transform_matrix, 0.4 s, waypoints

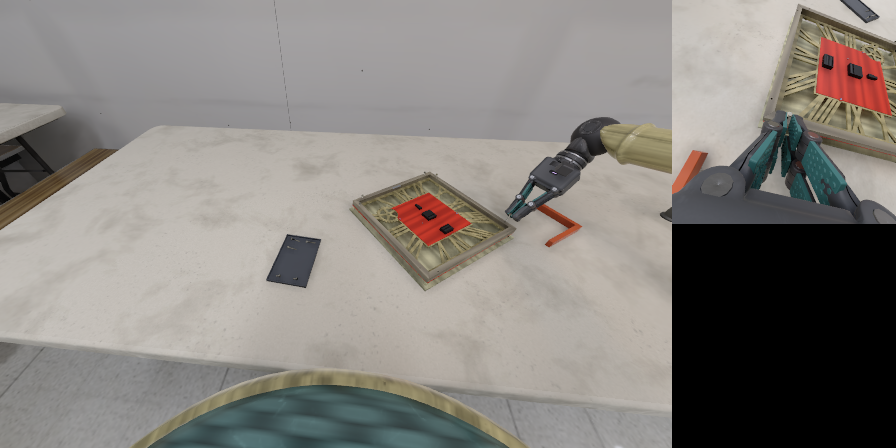R 675 -413 820, -35 53 -77, 82 57 3, 6. Base. Head 6 44. Camera 132 8 1263, 71 8 -70, 11 -99 0
matrix: -0.452 0.822 -0.347 0.675 0.625 0.570 0.534 -0.413 0.637 0.025 -0.771 0.820; gripper: 0.006
base: 0.000 0.000 0.000
head: 0.109 0.775

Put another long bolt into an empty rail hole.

matrix: -0.452 0.822 -0.347 0.674 0.624 0.570 0.535 -0.413 0.637 0.025 -0.771 0.819; gripper: 0.000
